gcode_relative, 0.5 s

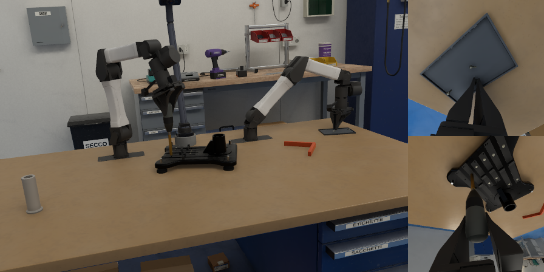R 271 -109 975, 30 27 -92, -67 74 0, 37. L 99 722 775, 0 0 -100, -89 -45 0, 6. Camera 1686 -300 1251, -94 22 -26, 24 97 -6

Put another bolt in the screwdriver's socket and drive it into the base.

T1 G91 G1 X-0.7 Y-0.3 Z-5.5 A-0.1 B0.0 C0.1 S27.2
T2 G91 G1 X0.1 Y1.9 Z0.5 A0.3 B0.0 C0.0 S0.0
